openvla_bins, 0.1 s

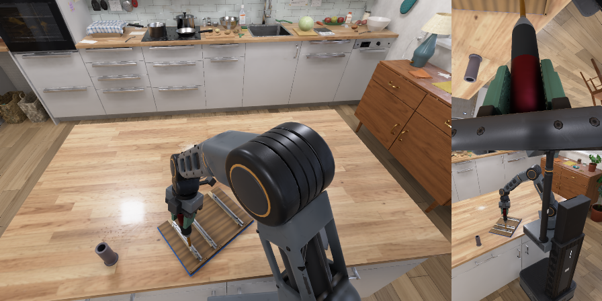R -127 200 653, -15 85 50, 83 38 -41, 35. Base. Camera 829, 0 -73 -68

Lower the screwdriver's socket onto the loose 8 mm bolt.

129 129 130 128 120 121 1 128 128 128
